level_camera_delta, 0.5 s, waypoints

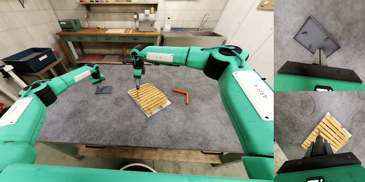R 9 409 519, 0 100 0, 12 0 99, 34. L -340 570 648, 1 100 4, -78 3 -62, 2. Base. Camera 600, 0 69 72, 100 0 0

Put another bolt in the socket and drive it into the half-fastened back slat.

R500505500500500500490 L575488451488469447498 B500500500
